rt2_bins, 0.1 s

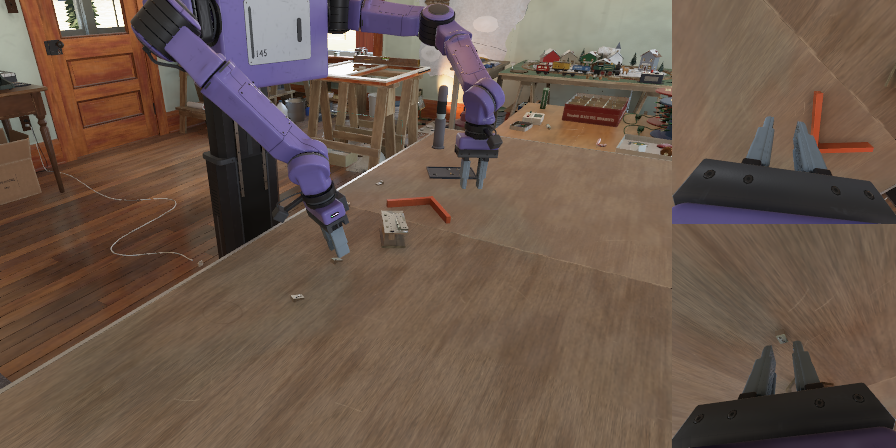R 520 -160 37, 8 30 -95, -97 24 0, 26. L 582 240 94, 0 -1 -100, -71 -71 1, 29. Base. Camera 1161 -746 524, -66 60 -45, 67 74 0

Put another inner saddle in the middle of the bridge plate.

0 128 129 127 128 128 129 185 128 128 128 128 128 128 177 128 128 128
